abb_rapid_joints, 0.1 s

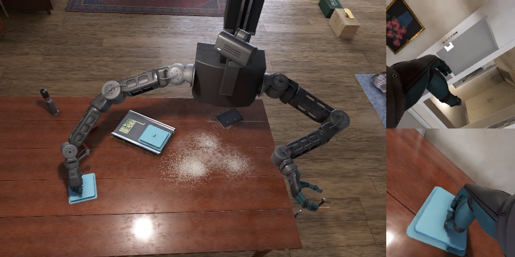R joints 37 72 -61 49 137 -42 -73, 497 -675 11, 5 2 -100, 95 31 5, 7, tips 18 31 106, 18 63 108, 6 43 74, -10 40 66. L joints 70 66 -80 124 -11 -85 3, 582 386 361, 42 91 -1, -91 42 0, 75, tips 15 -2 125, 21 -92 126, 4 -92 126, -13 -93 122. Torso joints 412. Base. Camera 1086 -160 1419, -60 2 -80, -8 99 8
T_ROB_R: MoveAbsJ [37.2,72.1,-61.1,49.1,136.8,-42.3,-72.9], vmax, fine, tool0;
T_ROB_R: g_MoveTo 7.3;
T_ROB_R: Set_thumb [17.6,30.9,106.2];
T_ROB_R: Set_index [17.7,62.9,108.0];
T_ROB_R: Set_middle [6.1,43.5,74.0];
T_ROB_R: Set_ring [-10.2,40.4,65.7];
T_ROB_L: MoveAbsJ [70.0,66.1,-79.6,124.1,-11.3,-85.4,2.5], vmax, fine, tool0;
T_ROB_L: g_MoveTo 74.9;
T_ROB_L: Set_thumb [15.2,-2.0,124.6];
T_ROB_L: Set_index [20.7,-91.9,125.7];
T_ROB_L: Set_middle [4.4,-92.0,125.6];
T_ROB_L: Set_ring [-12.6,-92.6,122.0];
Set_torso [412.0];
Set_base [0.0,0.0,0.0];

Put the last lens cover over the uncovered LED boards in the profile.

T_ROB_R: MoveAbsJ [37.1,72.1,-61.1,49.1,136.9,-42.2,-73.0], vmax, fine, tool0;
T_ROB_R: g_MoveTo 0.9;
T_ROB_R: Set_thumb [17.9,34.4,106.3];
T_ROB_R: Set_index [18.7,58.4,108.0];
T_ROB_R: Set_middle [6.1,43.7,73.3];
T_ROB_R: Set_ring [-10.2,40.3,65.2];
T_ROB_L: g_MoveTo 74.6;
T_ROB_L: Set_thumb [15.2,-2.6,124.0];
T_ROB_L: Set_index [20.7,-92.1,125.7];
T_ROB_L: Set_middle [4.4,-92.2,125.6];
T_ROB_L: Set_ring [-12.6,-92.8,122.0];
